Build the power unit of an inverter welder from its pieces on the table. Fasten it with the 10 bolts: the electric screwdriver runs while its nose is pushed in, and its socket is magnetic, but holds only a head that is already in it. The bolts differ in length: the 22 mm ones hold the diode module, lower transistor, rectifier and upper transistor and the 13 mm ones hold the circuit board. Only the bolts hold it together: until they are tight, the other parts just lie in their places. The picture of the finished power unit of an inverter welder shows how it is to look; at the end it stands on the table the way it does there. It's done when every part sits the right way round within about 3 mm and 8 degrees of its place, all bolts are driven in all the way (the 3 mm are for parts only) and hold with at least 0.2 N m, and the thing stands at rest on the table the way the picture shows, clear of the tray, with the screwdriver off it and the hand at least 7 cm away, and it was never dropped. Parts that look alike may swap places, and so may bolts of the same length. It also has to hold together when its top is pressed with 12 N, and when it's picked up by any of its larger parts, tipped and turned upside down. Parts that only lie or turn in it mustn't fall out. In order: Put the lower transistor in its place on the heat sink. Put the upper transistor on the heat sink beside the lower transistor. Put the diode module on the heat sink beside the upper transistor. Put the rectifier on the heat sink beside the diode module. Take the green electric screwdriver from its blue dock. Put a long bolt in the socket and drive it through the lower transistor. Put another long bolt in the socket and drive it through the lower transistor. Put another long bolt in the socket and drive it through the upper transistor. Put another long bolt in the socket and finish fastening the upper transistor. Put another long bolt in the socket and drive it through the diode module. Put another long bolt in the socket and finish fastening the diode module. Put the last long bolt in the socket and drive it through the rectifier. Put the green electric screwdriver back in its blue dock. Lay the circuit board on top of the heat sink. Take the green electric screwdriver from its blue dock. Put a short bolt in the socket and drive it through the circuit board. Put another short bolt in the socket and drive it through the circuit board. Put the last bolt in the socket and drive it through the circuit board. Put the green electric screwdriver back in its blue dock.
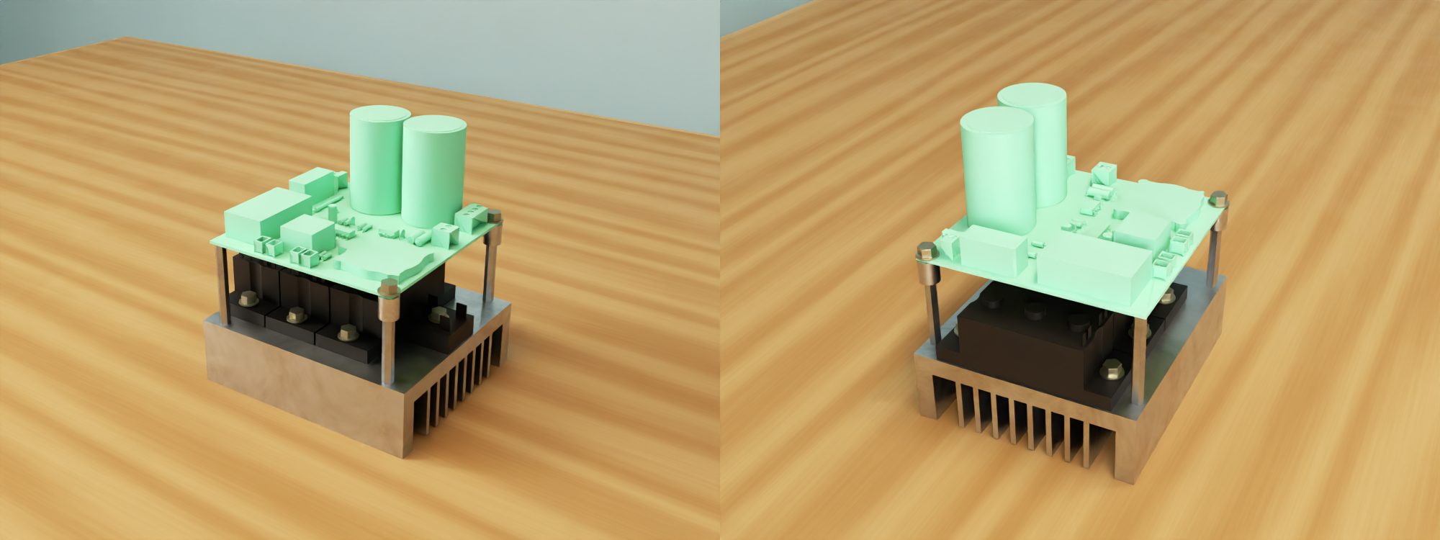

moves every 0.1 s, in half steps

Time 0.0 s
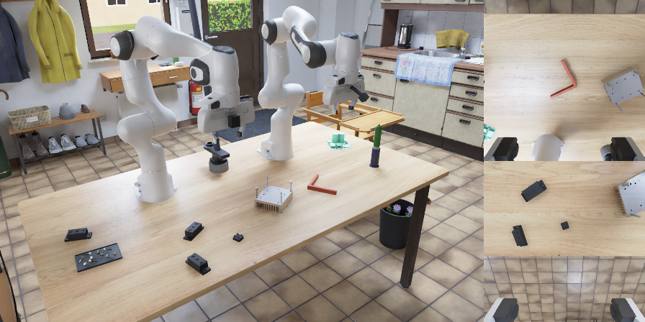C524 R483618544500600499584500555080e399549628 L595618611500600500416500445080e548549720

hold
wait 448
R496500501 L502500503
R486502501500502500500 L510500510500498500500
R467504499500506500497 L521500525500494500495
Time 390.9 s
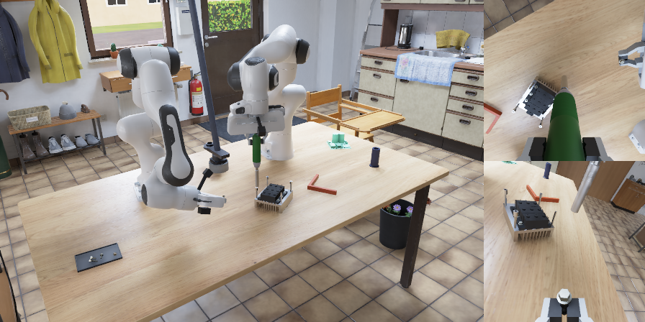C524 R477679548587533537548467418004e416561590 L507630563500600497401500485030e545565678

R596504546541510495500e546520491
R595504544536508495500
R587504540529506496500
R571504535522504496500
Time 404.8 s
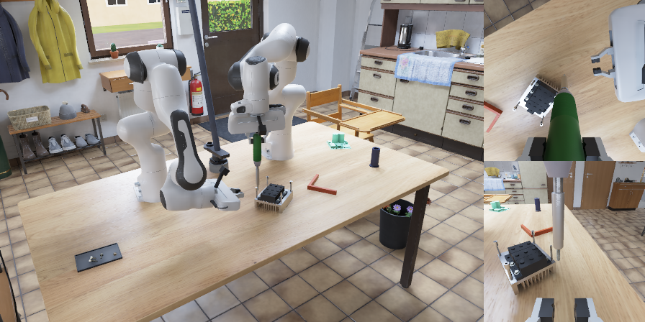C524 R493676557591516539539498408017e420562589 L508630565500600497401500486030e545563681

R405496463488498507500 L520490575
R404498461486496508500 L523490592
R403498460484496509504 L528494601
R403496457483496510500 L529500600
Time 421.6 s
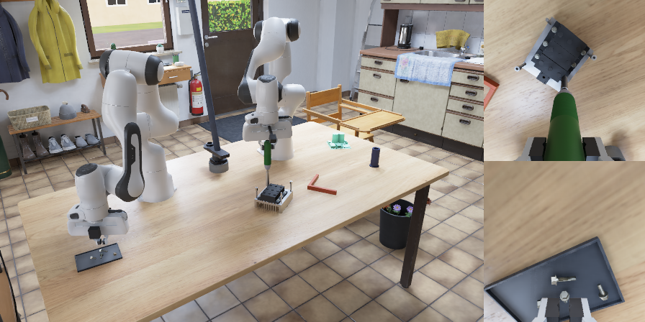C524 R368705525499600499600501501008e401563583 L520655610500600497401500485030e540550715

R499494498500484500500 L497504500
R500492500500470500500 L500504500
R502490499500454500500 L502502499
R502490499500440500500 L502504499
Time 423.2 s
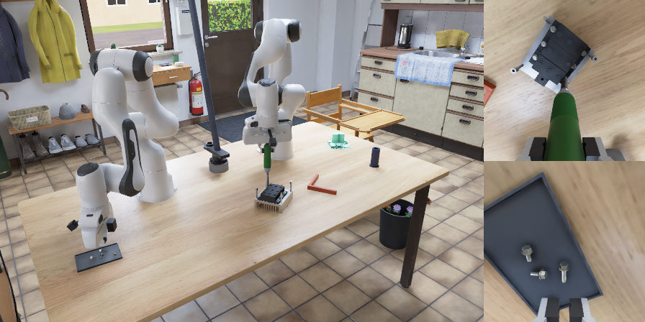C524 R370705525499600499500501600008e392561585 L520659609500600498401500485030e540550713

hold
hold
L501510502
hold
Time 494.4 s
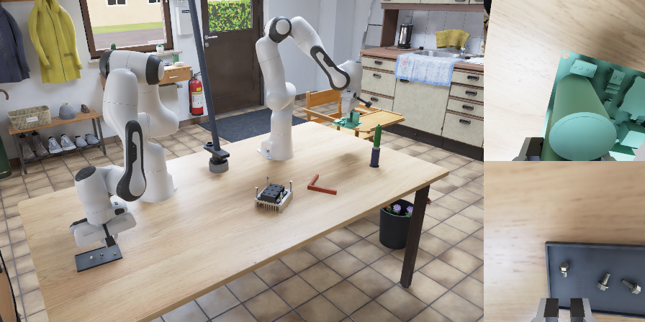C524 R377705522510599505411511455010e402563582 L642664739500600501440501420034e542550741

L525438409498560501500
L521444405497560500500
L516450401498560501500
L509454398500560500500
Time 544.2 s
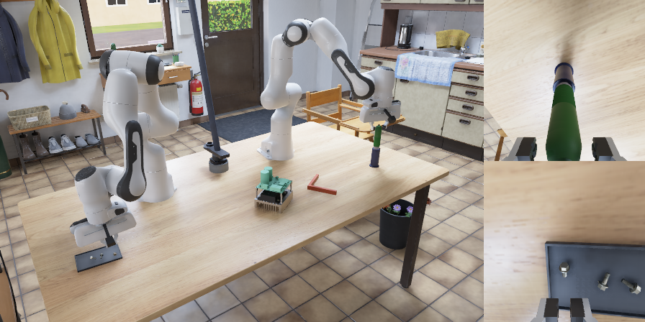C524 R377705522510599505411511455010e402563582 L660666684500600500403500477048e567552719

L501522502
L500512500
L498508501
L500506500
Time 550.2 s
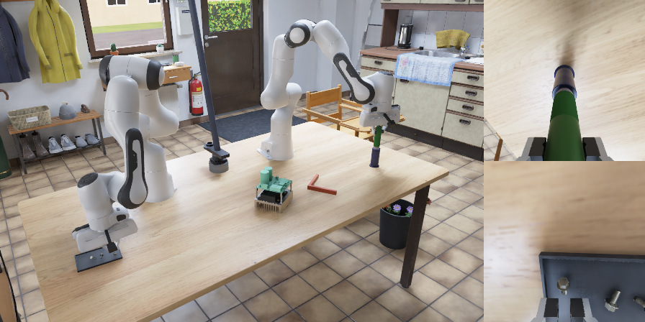C524 R378711522510599505410511457010e402566577 L661670684500600500403500477030e569553716

R502508499
R500506500
R500504500
R500504500
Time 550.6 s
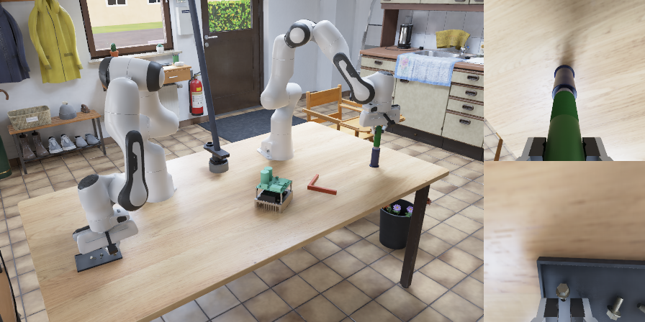C524 R378712522510599504411511457010e402567576 L661670684500600500403500477030e569553716

R500504500
R499502498498500504500
R499502498496500508500
R500502500496500511500e522504499
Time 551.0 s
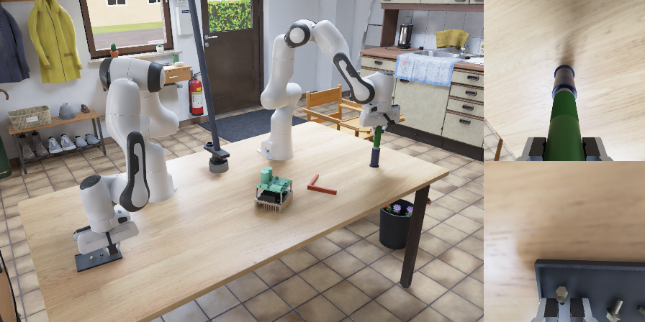C524 R378713522507600503410508457010e403568576 L661670684500600500403500477030e569553716

R501502502496500511500
R500500500496500511500e524504499
R498502501496500508500
R500502500498500504500e516504498
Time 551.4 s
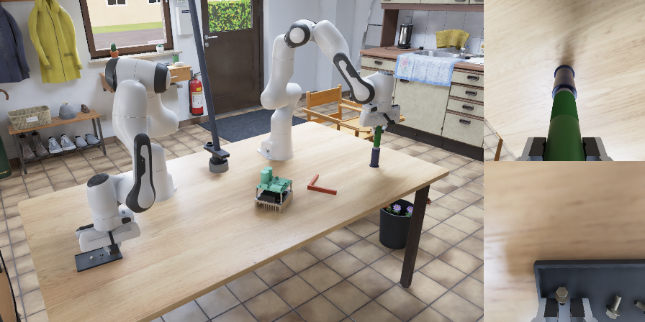C524 R378713522500600500410500456010e408568576 L661670684500600500403500477030e569553716

hold
hold
hold
R503500500500500500497
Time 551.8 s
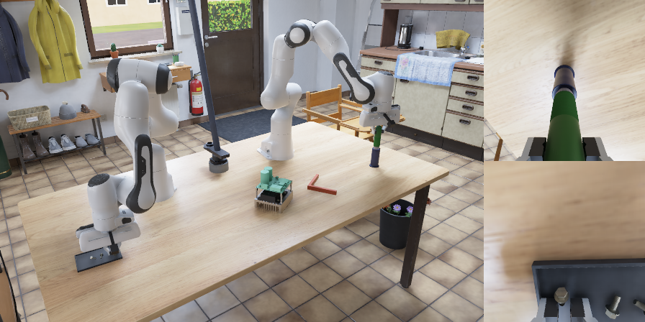C524 R377713522500600499410499457010e409569575 L661670684500600500403500477030e569553716

hold
hold
R500500500500500500497
hold
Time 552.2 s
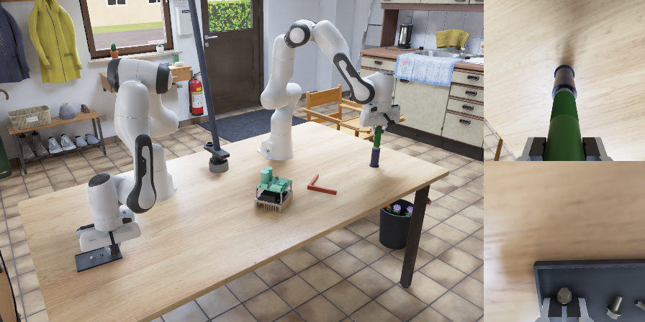C524 R378713522500600499410499457004e409569575 L661670684500600500403500477030e569553716

hold
R500500500500500500505
hold
hold
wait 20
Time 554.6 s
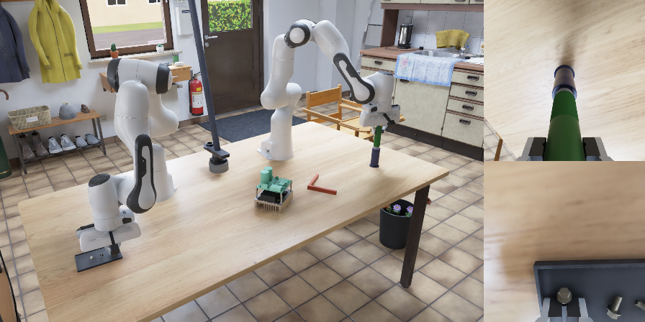C524 R378713522500600499410499457004e409569575 L661670684500600500403500477030e569553716

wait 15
R499496498 L500502500
R499484498 L500490500
R500470500500498500500e512482526 L500474500
R501454502502496499500e519474539 L502454499
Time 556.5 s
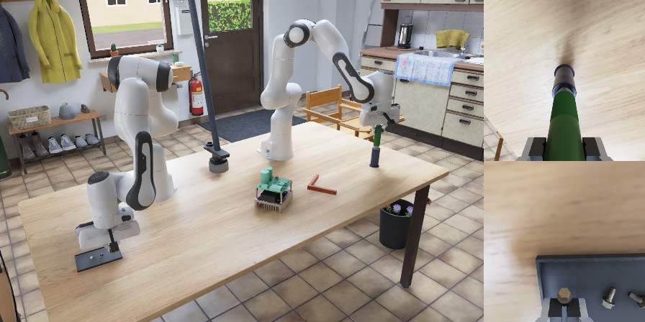C524 R378710522500600499410500456004e410567578 L660668684500600500403500477030e567552718

R510442503504490492500e508466551 L502442499
R532428509509478481500 L502440499
R555422517509466471500 L503440500
R577430527508460464500 L503442500
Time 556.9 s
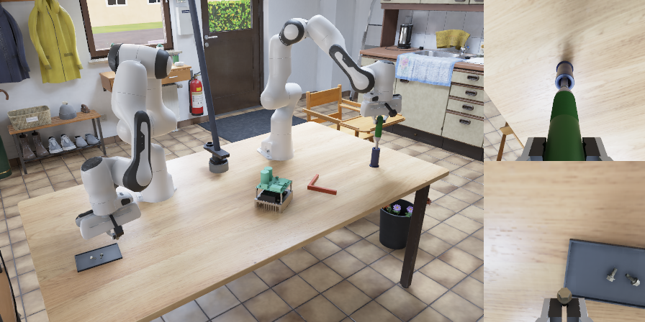C524 R382698523509600503416510446004e406557592 L661658684500600500403500477030e562551723

R591446535509458461500 L500442500
R599460533506460461500 L499442498
R602468534503460458500 L492440493
R605472534501462457500 L475436479
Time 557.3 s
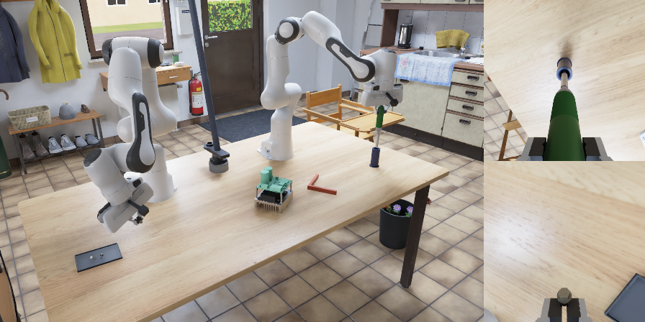C524 R405686531537592515447534423004e399553603 L660644684500600500403500477030e557550728

R607474533498464457500 L454436462500502500500
R609478533495468456500 L435444449
R609482533493470458500 L420456440501502502500
R611486535492472459500 L416462438
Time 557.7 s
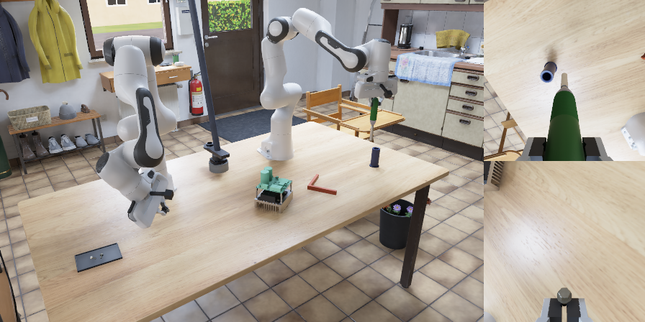C524 R428682538558578525480543412004e400552605 L647632673501600500403501478030e548550735

R609488536490474460500 L415468436
R606492536489476458500 L415470436498502501500
R608496535487478460500 L414472434
R609496536489482461500 L413476433
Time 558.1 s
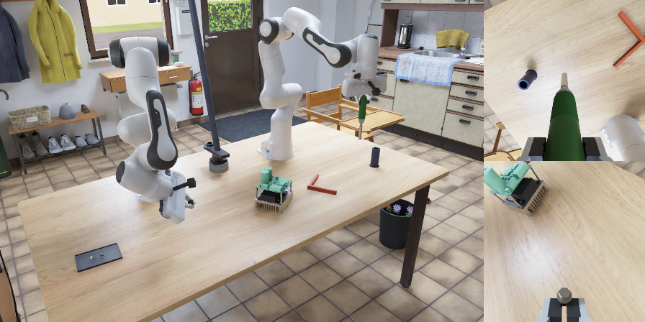C524 R451680546573561531509536407004e406554602 L629625659500600500402500478030e542550740

R609498536489484461500 L412480431501504502500
R607500533487484462500 L412482431
R607502533485486464500 L414482432498502501500
R607500533487490465500 L414486432
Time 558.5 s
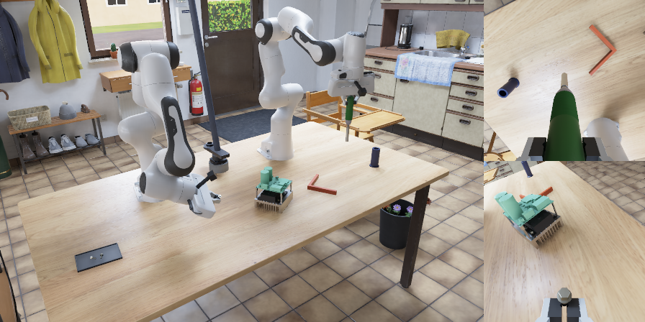C524 R474680553583543536529522407004e415557598 L610621645500600500402500480030e540551741

R607500533488492467500 L416488433
R604502533487492470500 L414488432500502500500
R598504532490494473500 L416486430
R583502525493496480500 L416488430
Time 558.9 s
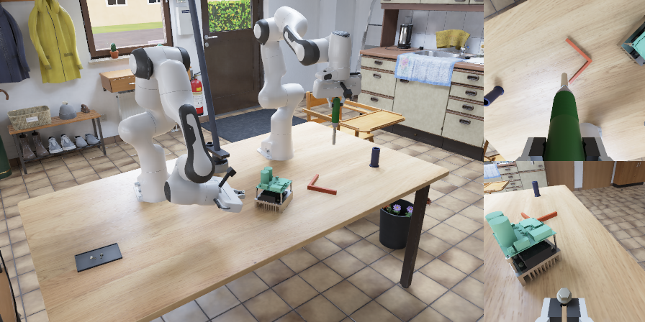C524 R497680560588528538538506408004e425562594 L591619630501600500402501480030e540550737

R567500520495498486500 L418490429500502503500
R544500512496500491500 L418492429
R524502509498500494500 L414492432498502501500
L412494436
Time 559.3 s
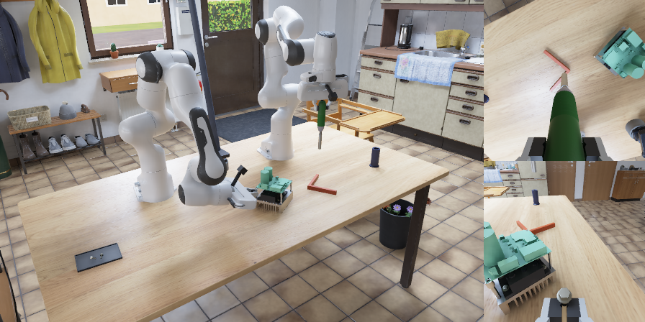C524 R507680563590522539540500408004e430564594 L573617615500600500402500481030e541549730

L411496437500502500500
R500500500 L412498436500504500500
L412498431
L413498430
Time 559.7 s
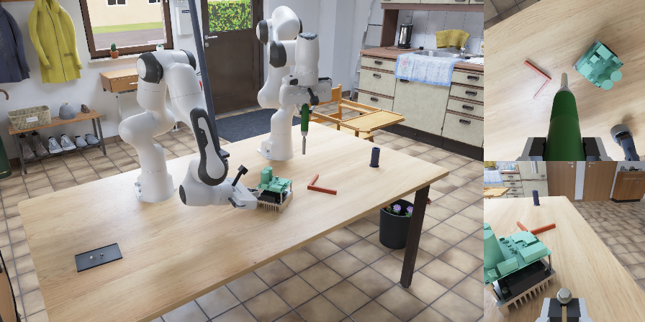C524 R507680564590522539540500408004e430564594 L554616601500600500402500483030e543549719

L413500430
L412500431498502501500
L413504433
L416508433498502501500
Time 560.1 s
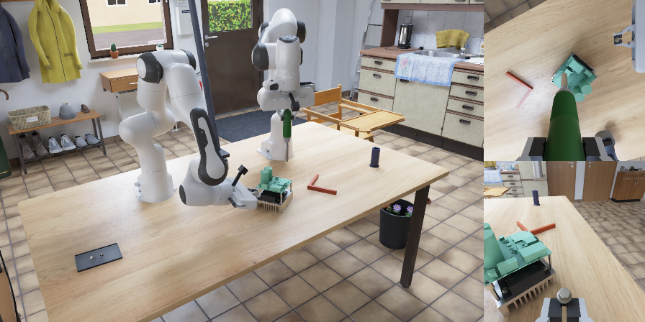C524 R507680564590522539540500408004e430564594 L535617586500600500401500483030e545552704

L416512433
L413514433498502501500
L415518436
L424524442498502501500
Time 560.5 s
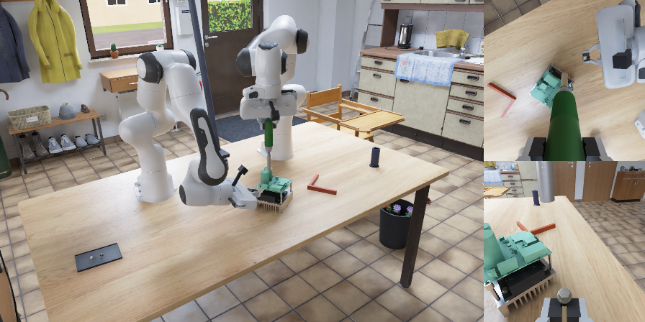C524 R507680564590522539540500408004e430564594 L516620571500600500401500484030e545559687

L437530449
L462536466500502500500
L481538481
L495528494
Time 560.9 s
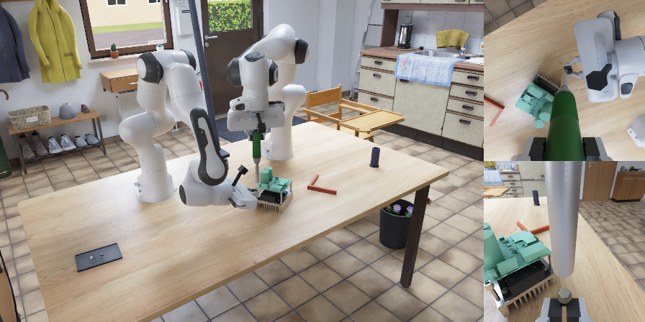C524 R507680564590522539540500408004e430564594 L507628563500600501401500485030e543566677

L499518498
L503506500498500501500
hold
hold
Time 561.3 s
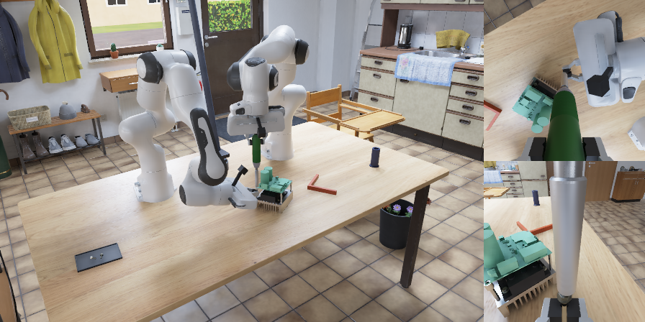C524 R507680563590522539540500408004e430564594 L507630563500600500401499485030e544566677

hold
hold
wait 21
R499496498
R500492497
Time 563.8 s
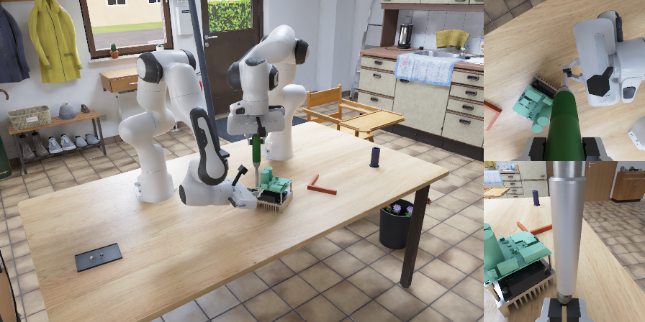C524 R507679563590522539540500408004e430564594 L507630563500600500401500485030e544566677

R500490497
R499490498
R499488498
R499486498
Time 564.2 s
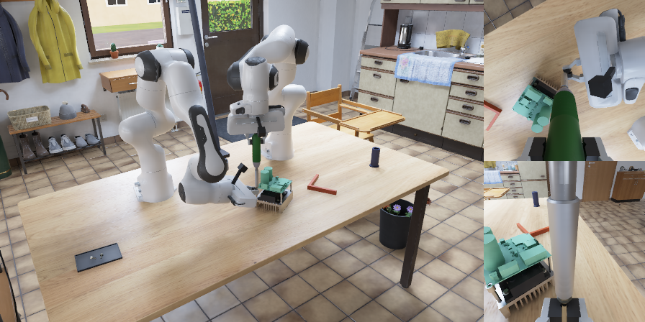C524 R507677563590522539540500408004e428563595 L507630563499600500401499485030e544566677

R502486499 L500500500
R502486499
R501488502
hold
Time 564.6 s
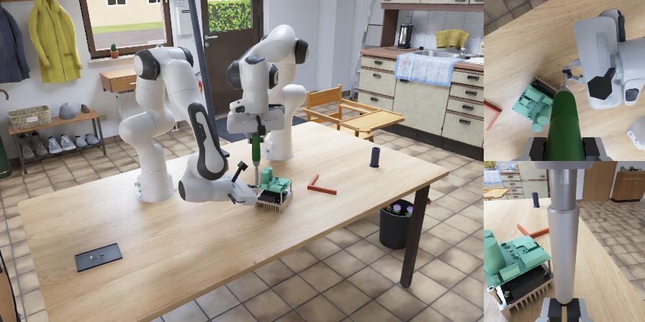C524 R507675563590522539540500408004e427562596 L507629563499600499401499485030e544565677

R500494500
R499496498
R500496497
hold
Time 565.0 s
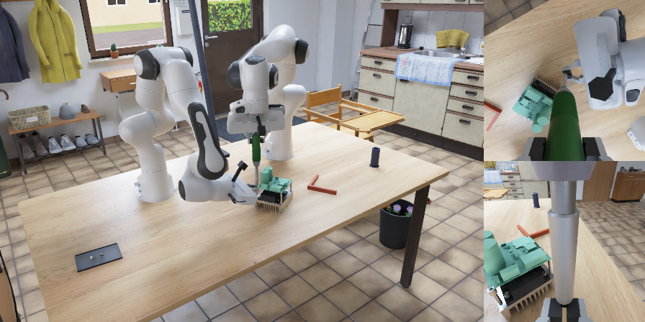C524 R507675563590522539540500408004e427562596 L507629563499600499401499485030e544565677

hold
R500498503
hold
R497498500
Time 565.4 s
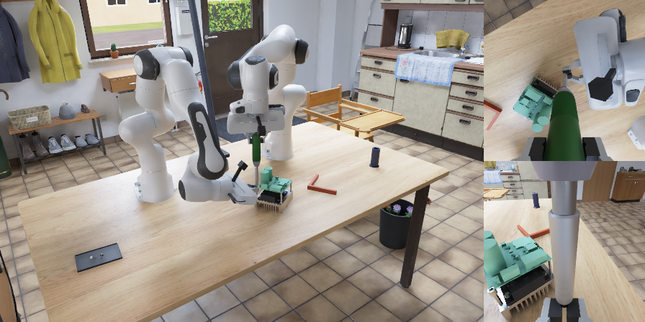C524 R507675563590522539540500408004e427562596 L507629563499600500401499485030e544566677

hold
R499500498
R502504499
R499504498
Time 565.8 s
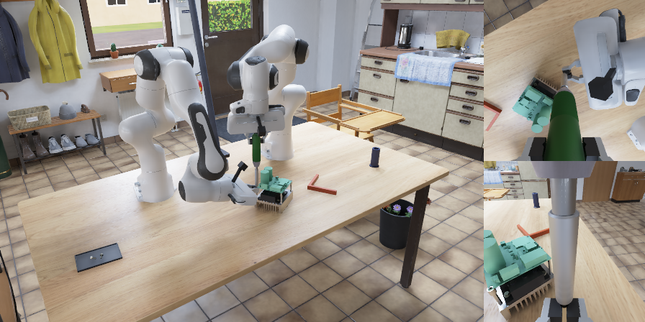C524 R507676563590522539540500408004e427562596 L507630563499600499401499485030e544566677

R499504498
hold
hold
hold
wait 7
